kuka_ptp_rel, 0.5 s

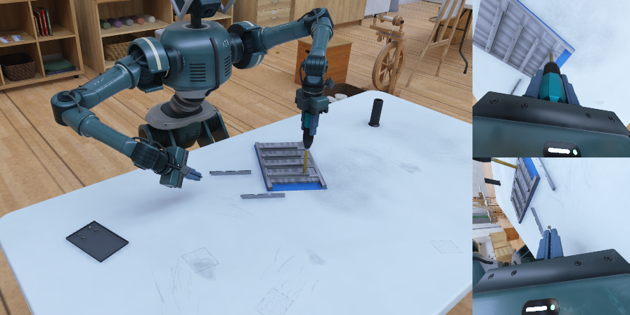R joints 60 74 -73 97 -47 67 -21, 414 -265 855, -3 78 -62, 44 -55 -71, 2. L joints 117 20 -119 82 -62 77 -47, 517 101 952, 1 1 -100, 99 -16 1, 33. Torso joints 317. Base. Camera 1356 -873 1575, -67 54 -50, 62 79 3

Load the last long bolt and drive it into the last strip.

R: PTP_REL {A1 -6.37, A2 -2.99, A3 3.11, A4 3.88, A5 5.56, A6 -6.58, A7 -20.63}
R: GRIP(0.0)
L: PTP_REL {A1 -0.01, A2 0.02, A3 -0.02, A4 0.17, A5 -0.06, A6 -0.10, A7 0.14}
L: GRIP(0.3)
